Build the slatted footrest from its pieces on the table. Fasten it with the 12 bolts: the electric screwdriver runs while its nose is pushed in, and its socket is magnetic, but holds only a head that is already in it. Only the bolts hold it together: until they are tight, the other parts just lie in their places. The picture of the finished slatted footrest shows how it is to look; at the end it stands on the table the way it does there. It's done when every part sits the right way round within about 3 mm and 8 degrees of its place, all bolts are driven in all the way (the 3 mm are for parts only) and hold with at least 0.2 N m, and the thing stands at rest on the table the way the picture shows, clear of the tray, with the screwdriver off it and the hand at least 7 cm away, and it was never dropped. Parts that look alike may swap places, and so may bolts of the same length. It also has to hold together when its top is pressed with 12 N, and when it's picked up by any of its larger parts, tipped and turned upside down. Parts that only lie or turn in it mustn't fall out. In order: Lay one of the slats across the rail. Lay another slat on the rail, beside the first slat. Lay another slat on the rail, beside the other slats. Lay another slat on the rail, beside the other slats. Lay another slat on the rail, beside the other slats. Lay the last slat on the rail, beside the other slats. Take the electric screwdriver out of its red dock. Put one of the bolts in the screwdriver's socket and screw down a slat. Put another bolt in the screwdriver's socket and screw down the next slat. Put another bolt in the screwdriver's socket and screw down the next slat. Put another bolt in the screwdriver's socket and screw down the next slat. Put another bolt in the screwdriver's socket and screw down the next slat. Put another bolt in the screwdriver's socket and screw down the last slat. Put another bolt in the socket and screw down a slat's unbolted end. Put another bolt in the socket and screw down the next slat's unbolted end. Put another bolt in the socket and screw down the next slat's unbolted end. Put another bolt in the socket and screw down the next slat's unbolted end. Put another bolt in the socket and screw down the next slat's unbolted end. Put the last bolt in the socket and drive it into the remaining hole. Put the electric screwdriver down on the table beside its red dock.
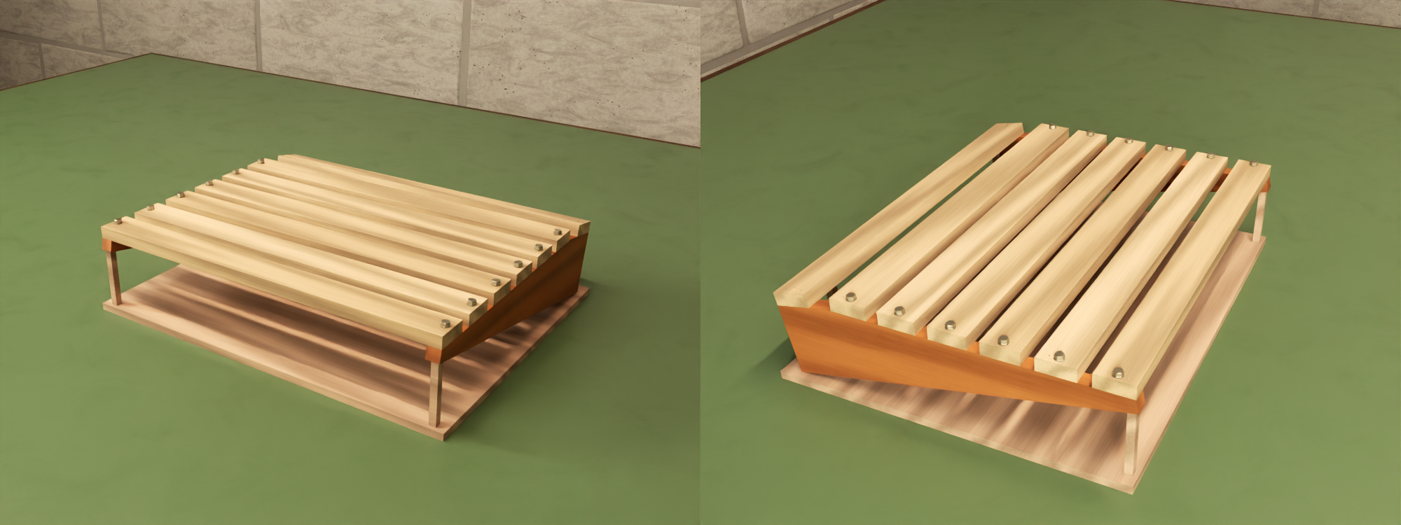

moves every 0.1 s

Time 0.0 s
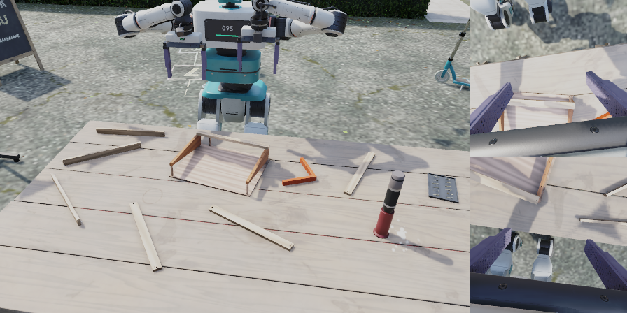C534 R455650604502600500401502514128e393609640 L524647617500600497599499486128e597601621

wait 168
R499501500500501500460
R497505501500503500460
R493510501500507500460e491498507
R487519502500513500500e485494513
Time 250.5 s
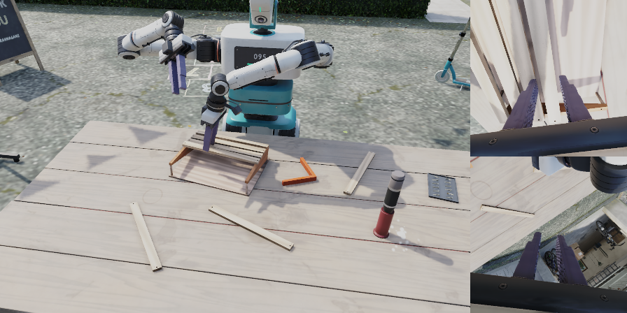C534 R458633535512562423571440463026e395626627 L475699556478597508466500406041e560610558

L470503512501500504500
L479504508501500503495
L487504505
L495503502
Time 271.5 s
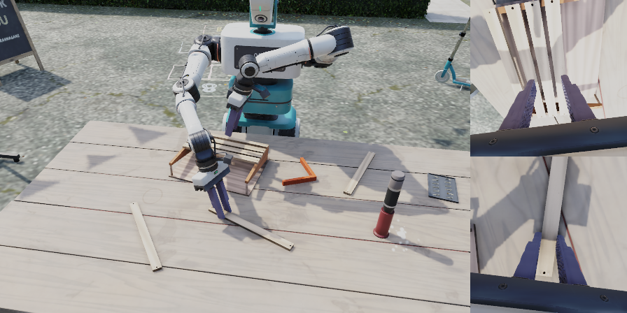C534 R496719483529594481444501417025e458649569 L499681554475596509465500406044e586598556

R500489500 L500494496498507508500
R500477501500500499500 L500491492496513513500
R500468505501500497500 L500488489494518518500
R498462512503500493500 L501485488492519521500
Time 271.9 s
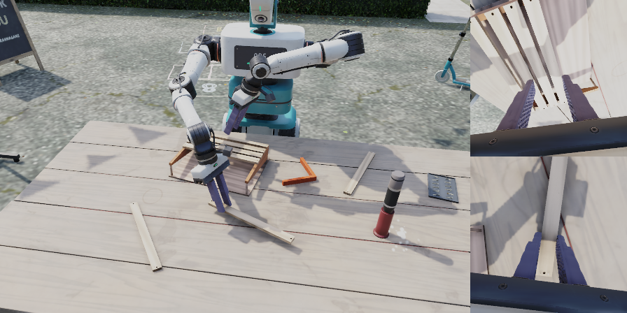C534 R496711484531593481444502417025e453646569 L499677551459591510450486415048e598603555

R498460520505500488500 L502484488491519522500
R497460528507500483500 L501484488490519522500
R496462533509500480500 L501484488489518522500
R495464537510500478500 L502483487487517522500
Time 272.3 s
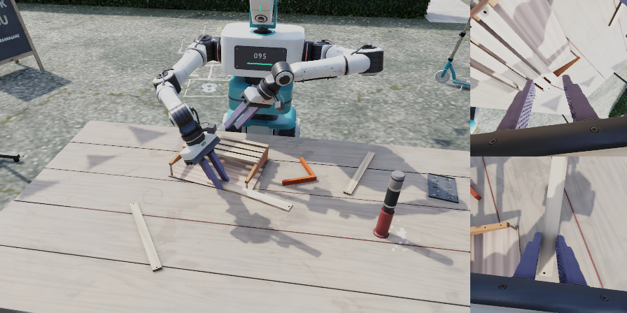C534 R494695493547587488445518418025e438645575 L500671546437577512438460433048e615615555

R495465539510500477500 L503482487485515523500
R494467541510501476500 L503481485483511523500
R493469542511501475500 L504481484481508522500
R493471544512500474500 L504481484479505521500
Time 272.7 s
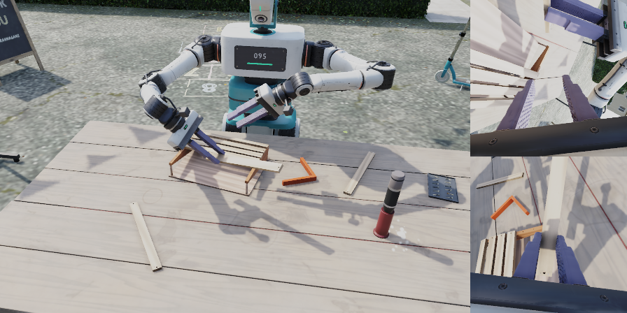C534 R491680510573568498455547424025e423650585 L501663540417555510446427459048e628630558

R493474545512500473500 L504481483477502520500
R492479547512500472500 L504481483475499517500
R490483548512500471500 L505481483474497514500
R488486547512500471500 L506482482473494512500
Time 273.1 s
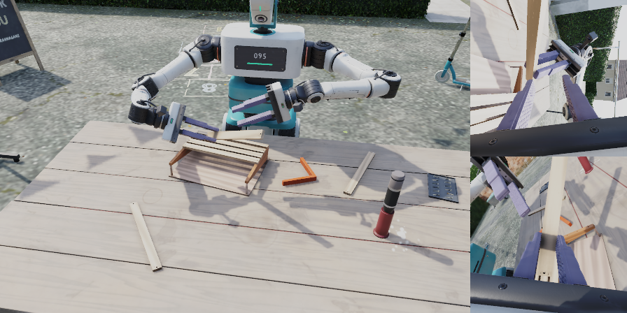C534 R487670529594534506478572435025e412661602 L503655532405532497469406491048e636639564

R488489543511500472500 L506483482474492510500
R491494532509500479500 L505486487479493507500
R494497520506500487500 L504490491485495504500
R495498514504500490500 L502493494489496503500e502502502
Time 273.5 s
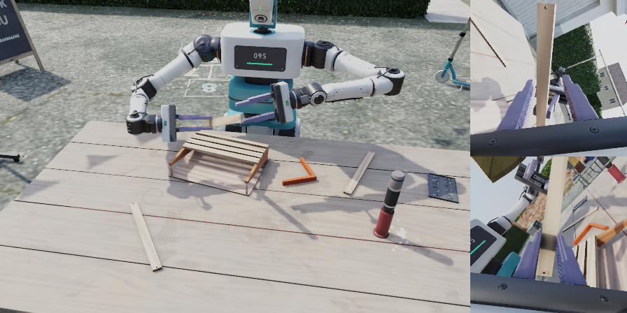C534 R482666546600498508506585447025e407669617 L506648525404514478480405524048e640636567

R495499513503500491500e499509514 L502493495490496503500e501524504
R496498513503500491500 L501493493489495503500
R497498513503500492500 L495490487486494503500
R497501511503500493500 L488493484486494503500
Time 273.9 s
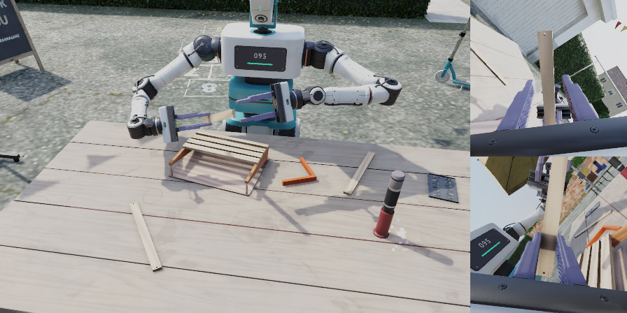C534 R480665551599485507516586451025e407672623 L505644522405506470482410539048e639650568

L487494486491496503500
L490498492
L494499497
R500500500 L498500499
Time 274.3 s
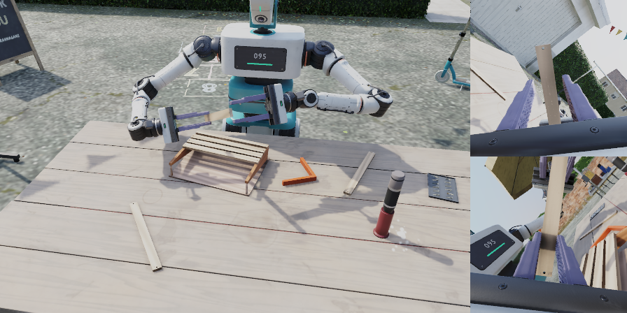C534 R480665553598482507519586452025e406672624 L501643518406501466483413546048e633657566

hold
hold
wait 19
L498500498
L494500496
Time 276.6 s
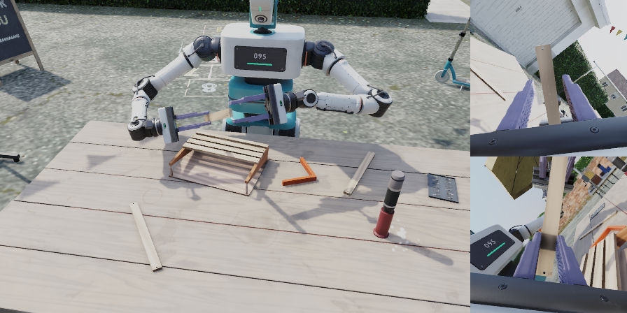C534 R480665553598482507519586452025e406672624 L500643518406501466483413546048e632658566

L491499494
L490500493
L490500495
L492500496
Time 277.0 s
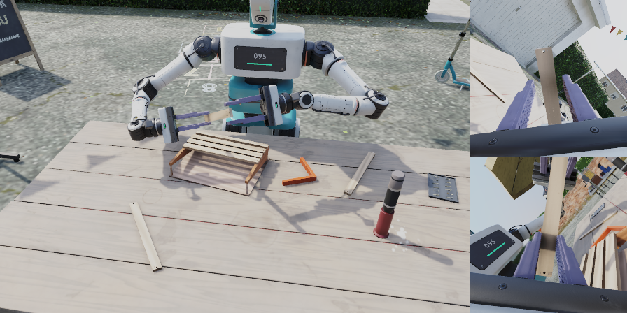C534 R480665553598482507519586452025e406672624 L497643516406501466483413546048e628658563

L495499498
hold
hold
L500500500500500501467
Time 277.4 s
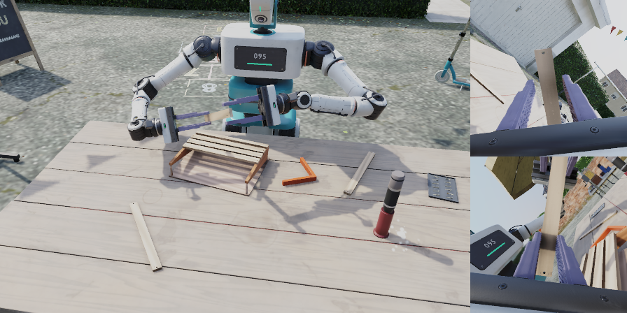C534 R480665553598482507519586452025e406672624 L495643515406501466483413546048e627658562

hold
hold
hold
hold
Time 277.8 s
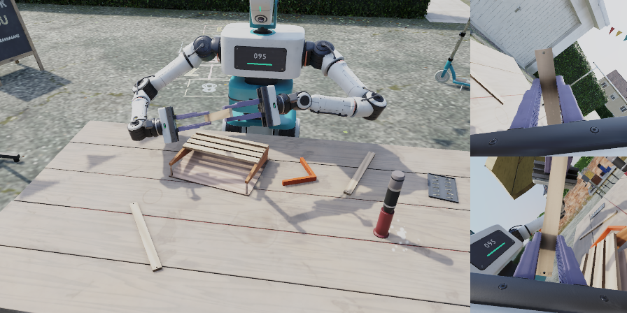C534 R480665553598482507519586452025e406672624 L495643515406500466484413546026e627659563

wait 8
R500500500500500500518
hold
hold
hold
hold
hold
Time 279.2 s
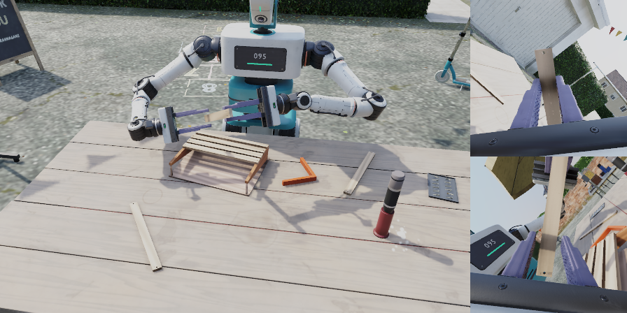C534 R480665553598482507519586452043e406672624 L495643515406500466483413546026e626659563

hold
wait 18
R496501500 L504499501
R490502500500500500507 L509499501
R480504497500501501500 L513502502504499498500
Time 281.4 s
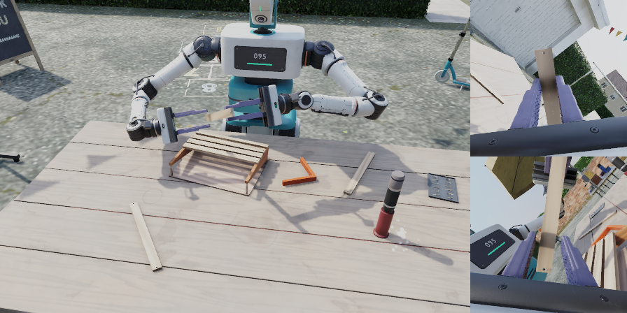C534 R478666553598482507519586452043e406672624 L497642515406500466483413546026e628658563

R470508492499501503500 L515507503510499495500
R466515482497504510500 L511514505518499493500
R469522469495507519500 L504523507525498490500e502480495
R470526460494509524500 L500526508528497488500
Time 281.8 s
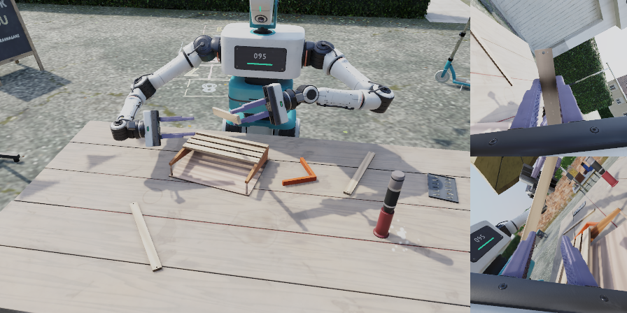C534 R464672545600497501503585448043e405668620 L501649517408518466474406522026e632651564

R471527456494510526500 L500527509529496488500
R471528456494511527500 L502527509528495487500e488483489
R470528456493511527500 L503527510527494486500
R468527455492511527500 L503527510525492484500
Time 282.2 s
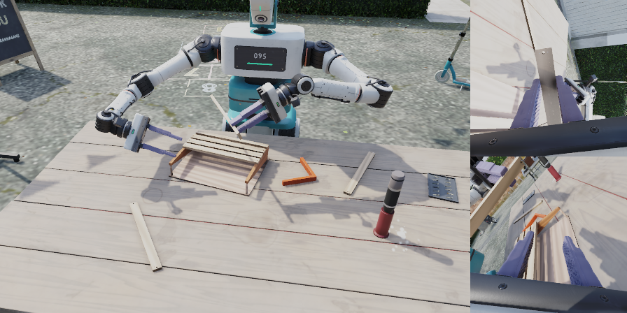C534 R452684526593534485464573443050e406660611 L502660521416548474456412480026e627645559

R468527455493511527500 L503527510524490482500
R467527456493511527500 L504526510523489482500
R467526456493511527500 L505526510521488481500
R466525455493511527500 L506526509519486480500
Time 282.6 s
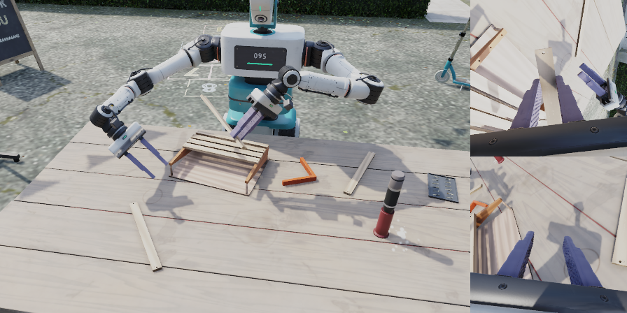C534 R440694510573561470435550443050e408655604 L503670525434573482443435449026e615638553

R465525455492511527500 L505525509517484480500
R468523458493510526500 L505525510515483480500
R471519463494510523500 L506524510514482479500e460484493
R478513471495508517500e508500490 L506523510512481479500
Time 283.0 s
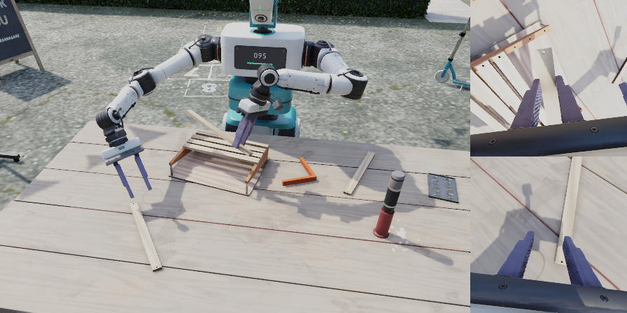C534 R425705490537580453413512453050e412652597 L506682530467594492447474420026e599632549

R486508481496505512500 L506523510511481479500e457491498
R494506490e502504497 L505526508509484482500
R498500496498501502500 L504525506506489488500e476504501
L503525504503494494500
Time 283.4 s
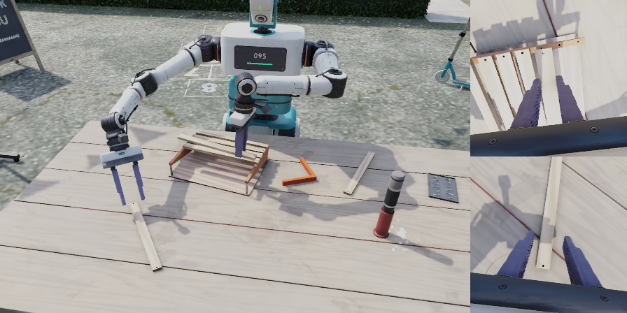C534 R421708484526582448410501456050e414652595 L508694534494600500464498407026e583632548

L501516501
L500511501500500500500
hold
hold
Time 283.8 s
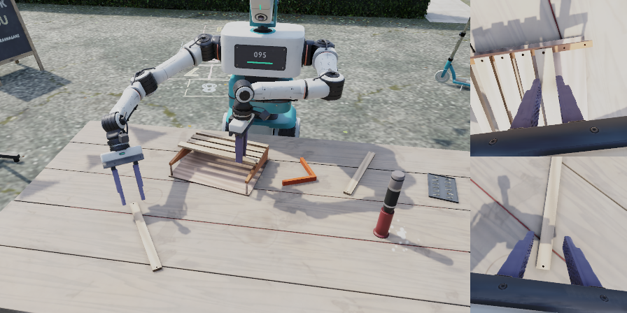C534 R421708484526581448410501457050e414652595 L508698534495600501465499406026e582633548

hold
hold
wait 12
L501502500500500499500
L502505499
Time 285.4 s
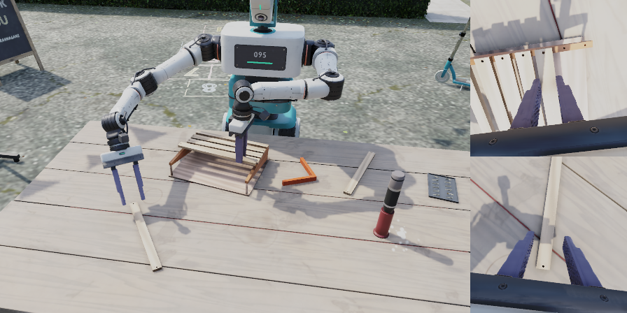C534 R421708484526581448410501457050e414652595 L508698534496600501465499406026e582633548

L502507499499499498500
L501506500
L500504501500500500500
hold
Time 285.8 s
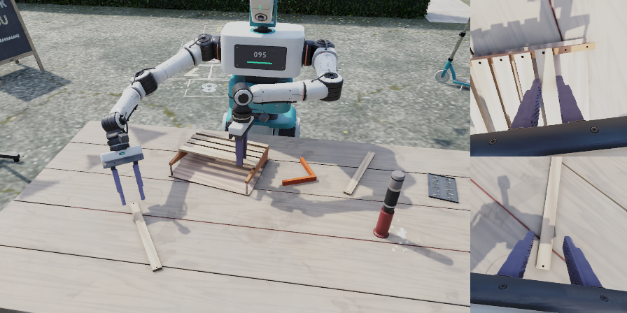C534 R421708484526581448410501457050e414652595 L509701534498600500466499406026e582634549

hold
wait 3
L500500500500500500514
L500500500500500500510
hold
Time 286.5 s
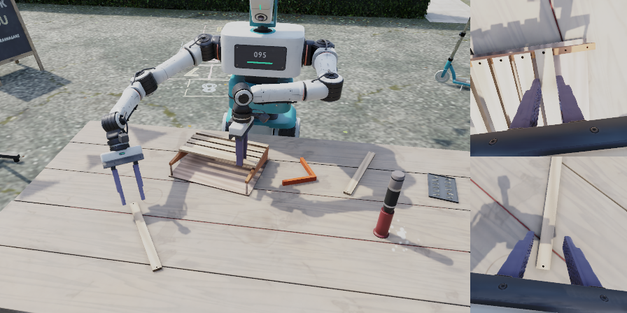C534 R421708484526581448410501457050e414652595 L509701534497600500466499406027e582634549

hold
L500499499
L502497499500500500506
L506494498
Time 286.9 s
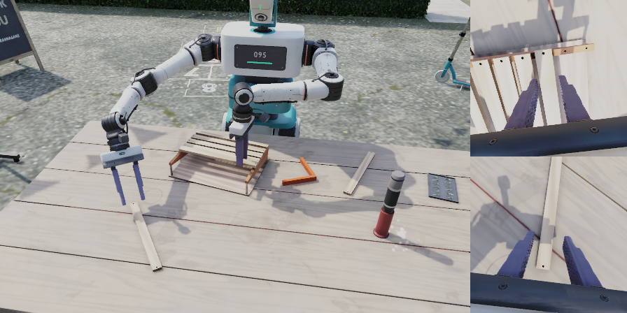C534 R421708484526581448410501457050e414652595 L509700534497600500466499406036e582634548

L516494494
L526497490
L532499488
L532500487
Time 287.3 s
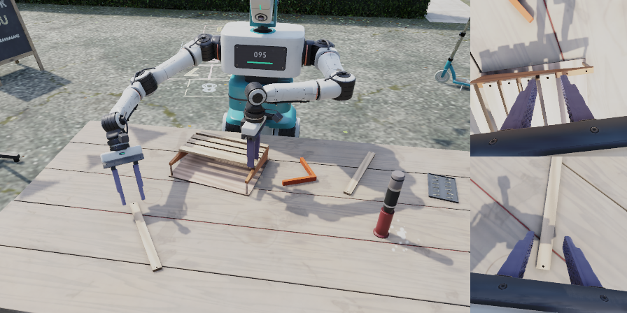C534 R421708484526581448410501457050e414652595 L521699529497600500466499406042e591633548

L525501490
L516501494
L508504497500500500500
L503509499500500500465
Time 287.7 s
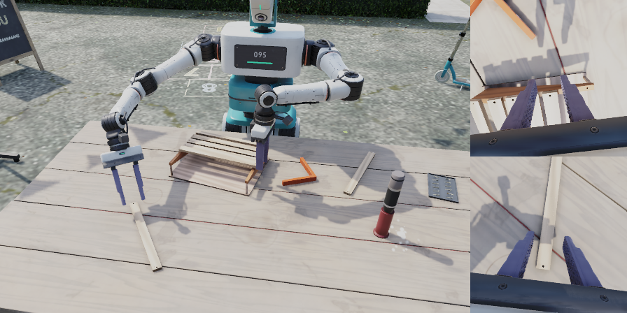C534 R421708484526581448410501457050e414652595 L527700527497600500466499406042e599634549

L500513500
L499514501
L498510501
L497504501
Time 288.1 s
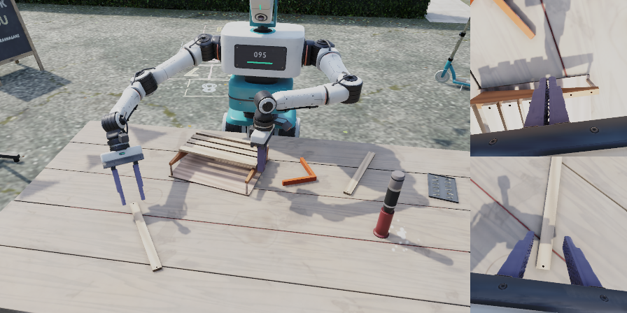C534 R421708484526581448410501457050e414652595 L526705527497600500466499406003e598636549

L496501501
L496500502
L497500501
L498500501
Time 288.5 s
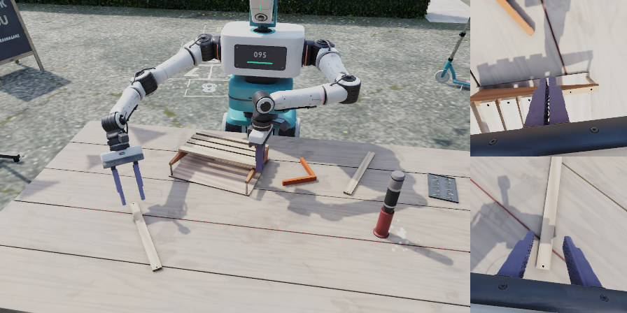C534 R421707484526581448410501457050e414652595 L525705528497600500466499406003e597636549

L498500501
L498500501
L498500500
L498500500
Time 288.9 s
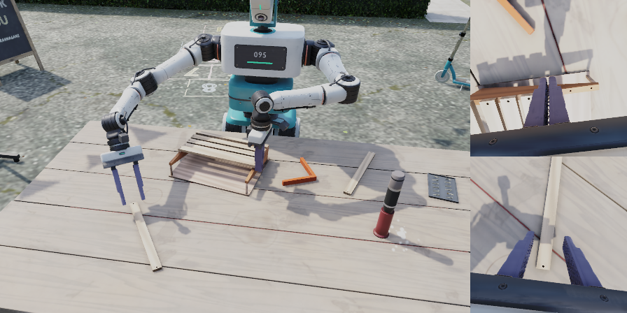C534 R421707484526581448410501457050e414652595 L525705528497600500466499406003e596636549

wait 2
L500499500
L503498499500500501533
L504493498
L504487499
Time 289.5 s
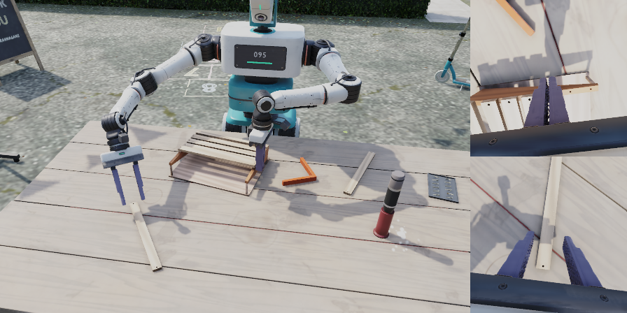C534 R421708484526581448410501457050e414652595 L525704528497600500466499406003e597636549

L502489500
hold
hold
L500500499
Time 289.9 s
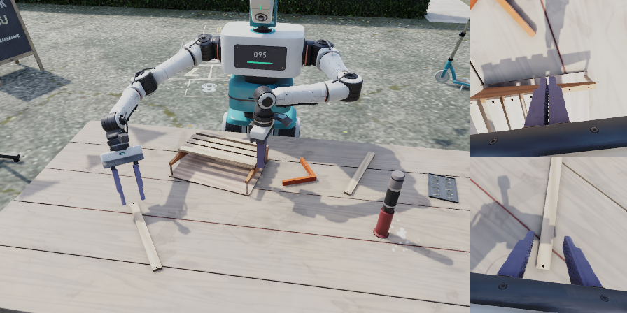C534 R421708484526581448410501457050e414652595 L526701528497600500466499406003e598634549

hold
hold
hold
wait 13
L497500502
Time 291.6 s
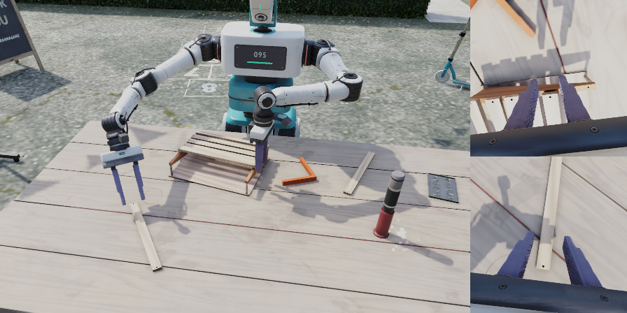C534 R421708484526581448410501457050e414652595 L526701527497600500466499406036e598634549

L493501504
L487501506500501499500
L484501508
L485500507
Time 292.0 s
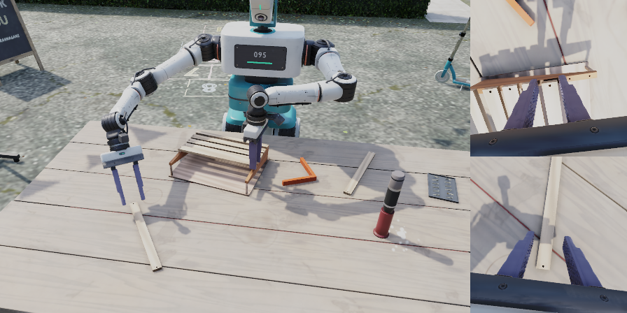C534 R421708484526581448410501457050e414652595 L520701530498600500465499406036e593635548

L490500505
L493500499
L495500493
L497500493
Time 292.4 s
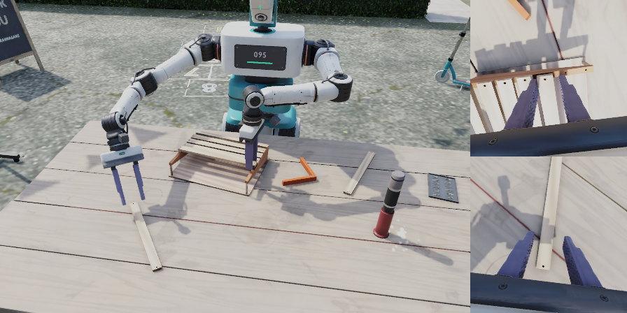C534 R421708484526581448410501457050e414652595 L517701529498600500465499406036e589635548

L499500498
L502500504
L504500509
L503500508
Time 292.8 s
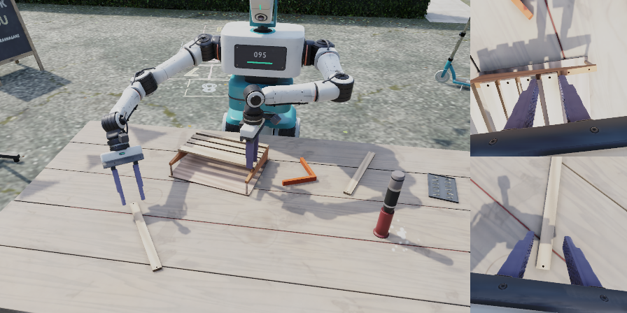C534 R421707484526581448410501457050e414652595 L518701532497600500465499406036e591635548

hold
L500500499
L499500497
L499499497
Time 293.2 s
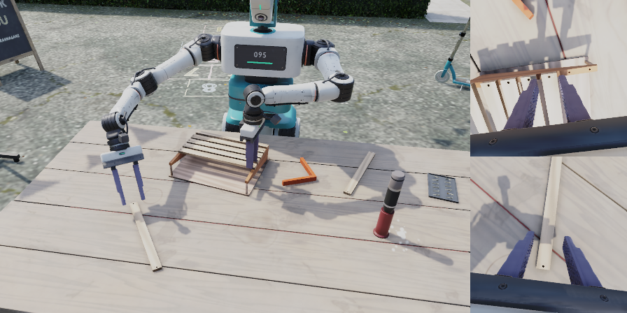C534 R421708484526581448410501457050e414652595 L518701531498600500465499406036e591635548

hold
hold
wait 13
L498499501500500500505
L495496502
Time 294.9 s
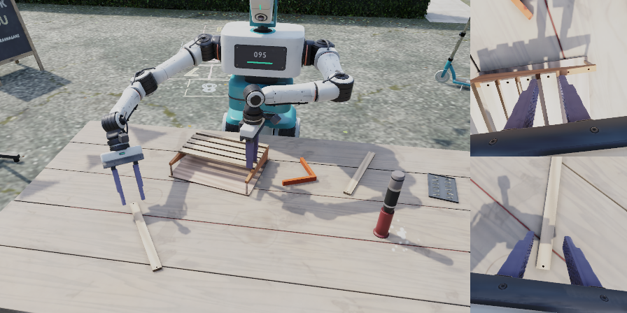C534 R421708484526581448410501457050e414652595 L518701531498600500465499406036e590634548

L489495504
L482496507501500502500
L473498510502500504497
L464499514502500505500
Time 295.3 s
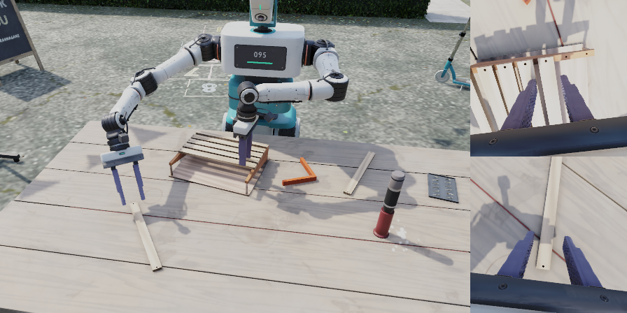C534 R421708484526581448410501457050e414652595 L510699534495600502465500406041e585634548

L459500516502500505500
L457500517502500506500
L456499516502500506500
L456499516502500506500
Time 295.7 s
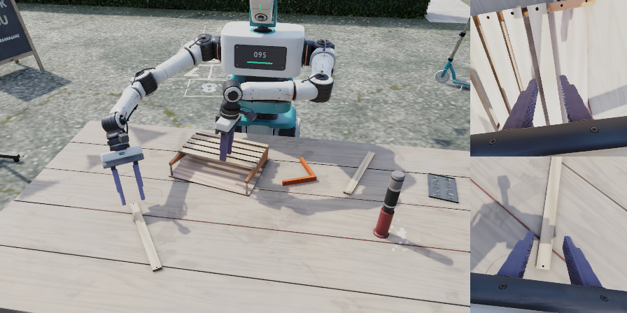C534 R421708484526581448410501457050e414652595 L492699541487599505465500406039e572636550

L455499517502500507500
L456500517502500507500
L459500515502500506500
L464501513501500505503
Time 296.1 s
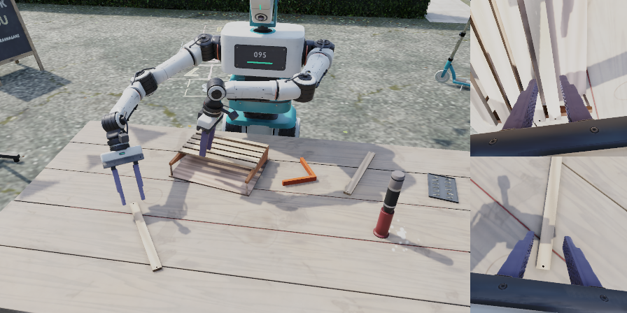C534 R421708484526581448410501457050e414652595 L473699548478597508465500406039e559637555

L473503510
L483504507500500502500
L491504504
L496502501500500501494
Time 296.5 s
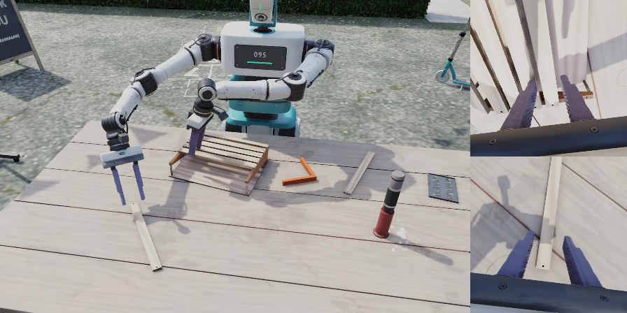C534 R421708484526581448410501457050e414652595 L464700551475597509465500406042e552638558

hold
hold
L501500500500500500504
hold
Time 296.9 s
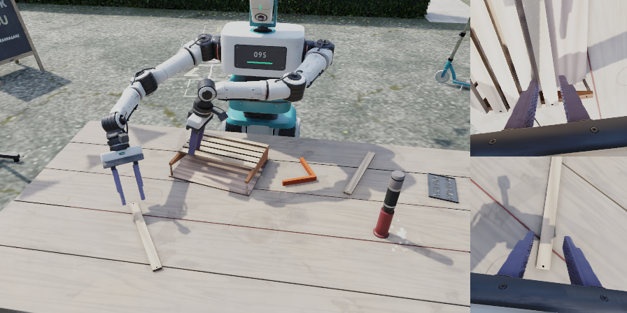C534 R421708484526581448410501457050e414652595 L464700551475596509465499406036e552639558

L500500500
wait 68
R500501499
R502504497
R504509495
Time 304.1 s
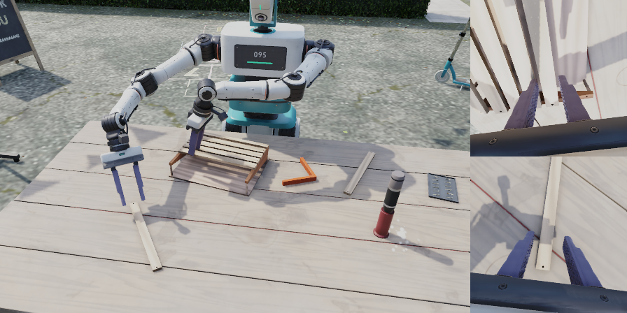C534 R421708484526581448410501457050e414652595 L464700551475596509465500406036e552638558

R505516494501500501500
R504520494
R502518496
R500512499
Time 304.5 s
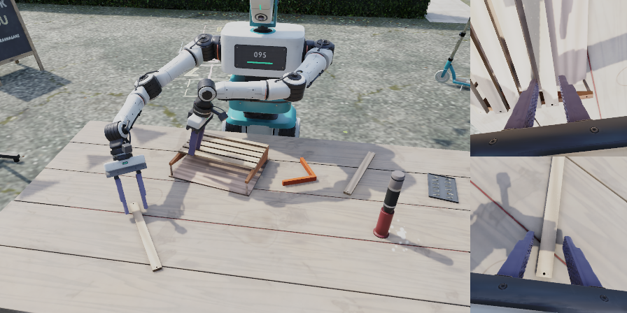C534 R423716482525582449410501456050e418654591 L464700551475596509465500406036e552638558

R500506500
R500502500
hold
hold
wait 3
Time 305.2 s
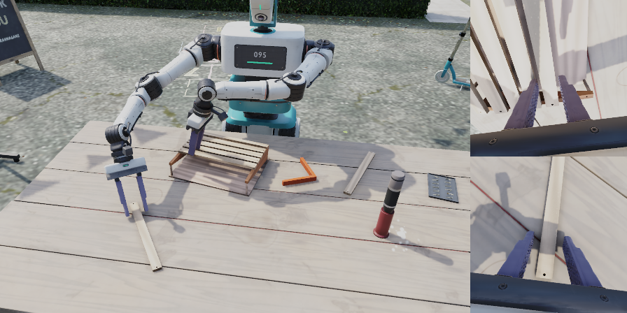C534 R423717481525582448410500457050e419655591 L464700551475596509465500406036e552638558

R500502500
R499504500
R500505500500499500500
R500504500
